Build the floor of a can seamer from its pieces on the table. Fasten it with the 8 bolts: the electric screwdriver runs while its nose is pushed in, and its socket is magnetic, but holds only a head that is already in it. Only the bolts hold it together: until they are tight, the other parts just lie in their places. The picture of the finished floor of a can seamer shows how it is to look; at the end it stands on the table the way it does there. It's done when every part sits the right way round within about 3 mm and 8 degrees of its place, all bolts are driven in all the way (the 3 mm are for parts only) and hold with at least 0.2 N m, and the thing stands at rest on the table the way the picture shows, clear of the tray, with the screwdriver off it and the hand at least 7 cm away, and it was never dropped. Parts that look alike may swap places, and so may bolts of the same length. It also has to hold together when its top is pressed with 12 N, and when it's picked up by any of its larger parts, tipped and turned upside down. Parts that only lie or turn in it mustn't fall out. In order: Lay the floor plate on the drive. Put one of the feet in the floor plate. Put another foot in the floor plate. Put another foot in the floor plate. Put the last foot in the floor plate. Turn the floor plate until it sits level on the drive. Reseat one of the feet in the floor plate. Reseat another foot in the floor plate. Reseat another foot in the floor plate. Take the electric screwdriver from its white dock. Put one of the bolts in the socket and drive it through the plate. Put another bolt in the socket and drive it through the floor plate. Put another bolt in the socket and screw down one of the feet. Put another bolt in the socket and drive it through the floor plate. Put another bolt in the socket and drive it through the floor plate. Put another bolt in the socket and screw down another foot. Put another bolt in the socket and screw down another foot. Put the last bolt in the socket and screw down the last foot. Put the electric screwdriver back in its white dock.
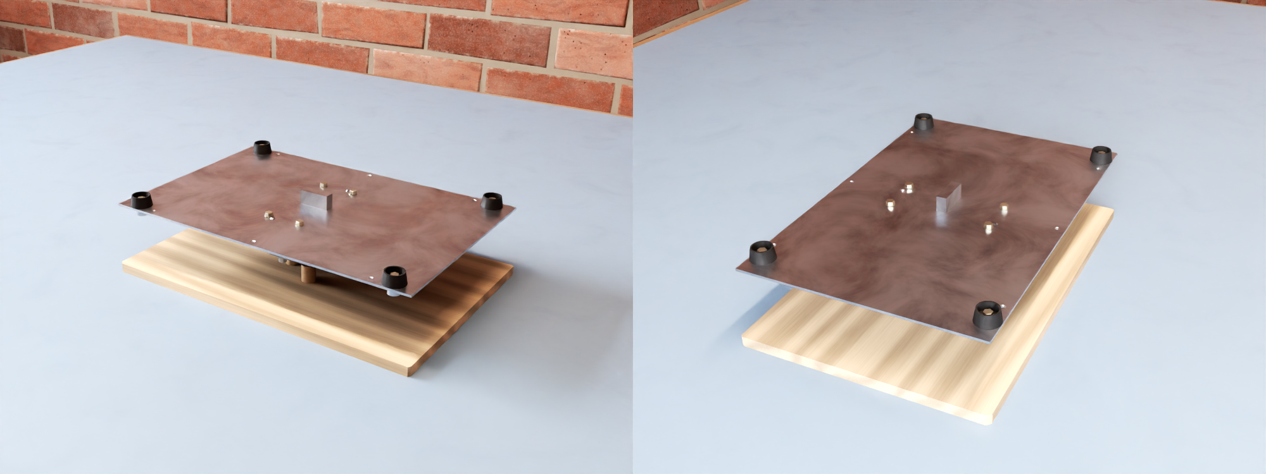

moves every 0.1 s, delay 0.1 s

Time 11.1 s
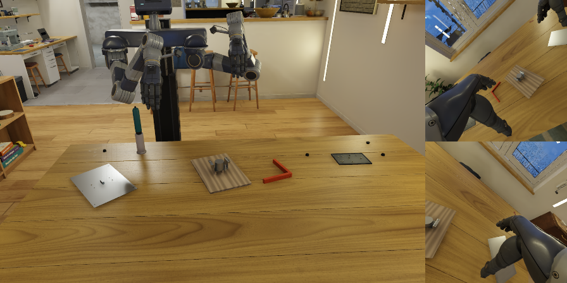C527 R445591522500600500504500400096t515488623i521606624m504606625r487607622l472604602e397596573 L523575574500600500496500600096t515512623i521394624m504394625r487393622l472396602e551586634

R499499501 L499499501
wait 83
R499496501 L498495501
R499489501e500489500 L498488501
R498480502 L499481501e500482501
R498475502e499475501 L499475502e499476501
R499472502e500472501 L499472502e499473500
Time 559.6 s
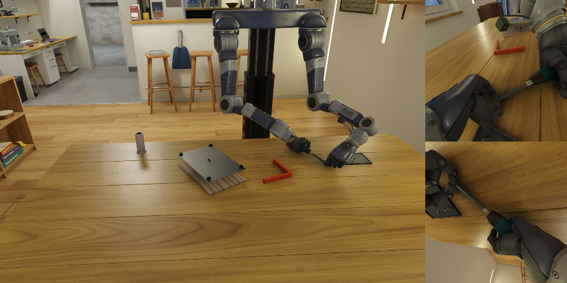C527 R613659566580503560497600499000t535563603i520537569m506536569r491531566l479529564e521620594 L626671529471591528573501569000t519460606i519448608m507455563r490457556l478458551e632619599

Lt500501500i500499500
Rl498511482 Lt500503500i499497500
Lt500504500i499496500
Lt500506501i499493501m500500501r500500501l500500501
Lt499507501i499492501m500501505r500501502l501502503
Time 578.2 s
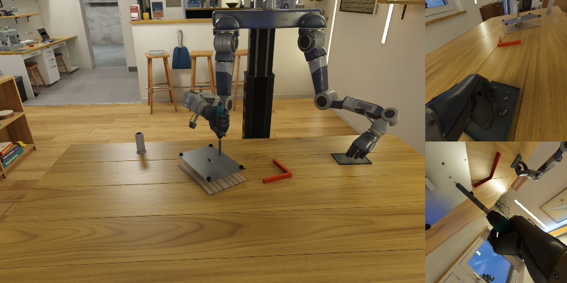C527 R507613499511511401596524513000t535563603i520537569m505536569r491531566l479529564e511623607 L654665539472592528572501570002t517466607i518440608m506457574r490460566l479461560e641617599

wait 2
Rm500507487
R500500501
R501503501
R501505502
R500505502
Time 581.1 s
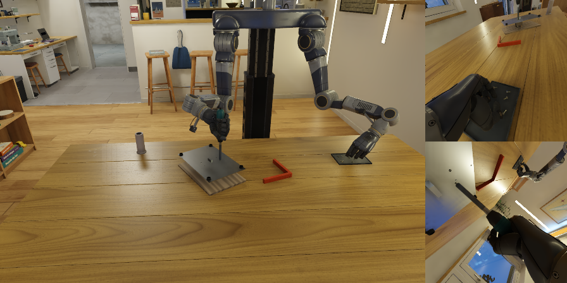C527 R508618499511512401596524513000t535563603i520537569m506536569r491531566l479529564e512624608 L654665539472592528572501570002t517466607i518440608m506457574r490460566l479461560e641617599

hold
Rr498511483
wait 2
R499500502
hold
R500501502l499512482
R500502502r499511483
R500504503
R500505503
R499505502i500508489
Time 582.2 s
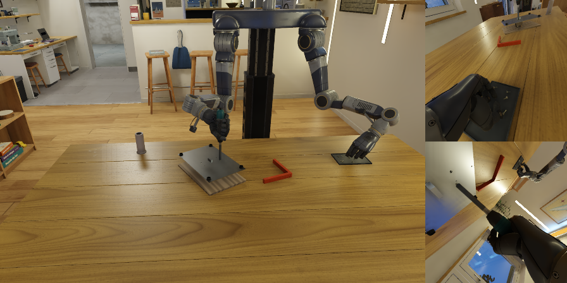C527 R508619499511511401596524513000t535563603i520537569m505536569r491531566l479529564e512624609 L654665540472592528572501570002t517466607i518440608m506457574r490460566l479461560e641617599

R499505502501500499500
hold
R500504502
hold
hold
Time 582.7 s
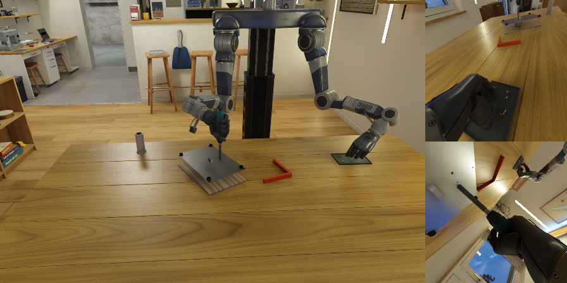C527 R507619499511512401596524513000t535563603i520537569m505536569r491531566l479529564e512624609 L654665540472592528572501570002t517466607i518440608m506457574r490460566l479461560e641617599

hold
Rl498511483
Ri501508490
hold
hold
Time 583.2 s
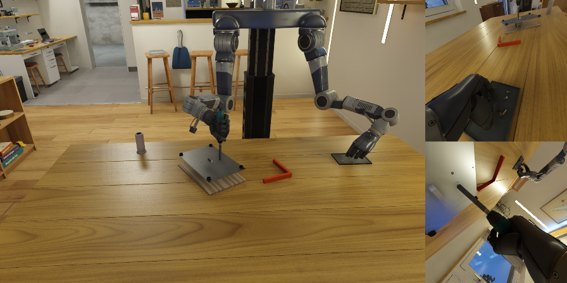C527 R508619499511512401596524513000t535563603i520537569m505536569r491531566l479529564e512624609 L654665540472592528572501570002t517466607i518440608m506457574r490460566l479461560e641617599

hold
hold
hold
hold
hold
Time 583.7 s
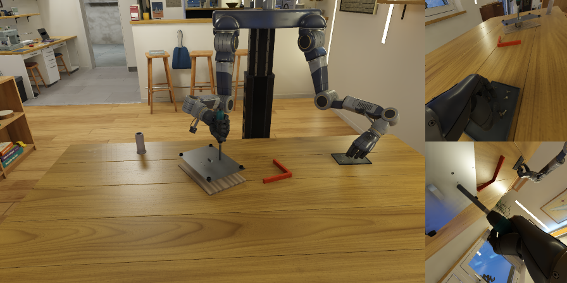C527 R508619499511512401596524513000t535563603i520537569m505536569r491531566l479529564e512624609 L654665540472592528572501570002t517466607i518440608m506457574r490460566l479461560e641617599

hold
hold
Rl499512482
hold
R500504503
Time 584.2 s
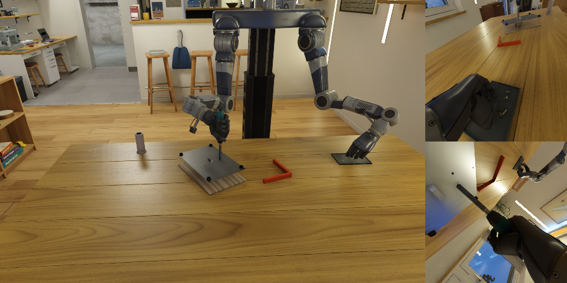C527 R508619499511512401596524513000t535563603i520537569m505536569r491531566l479529564e512624609 L654665540472592528572501570002t517466607i518440608m506457574r490460566l479461560e641617599

hold
R500504502
R500504502
hold
hold
